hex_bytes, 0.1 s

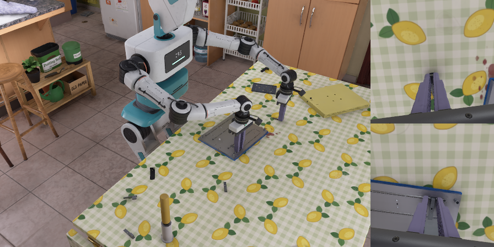R 243 1127 1274, 0 100 0, -70 0 -72, 20. L 505 1135 1522, 0 100 1, -51 1 -86, 7. Base. Camera 1153, -1 61 79, 100 2 0

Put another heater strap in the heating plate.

7EF8077B7800800800D8B8077F67B3800800800FFA800800800
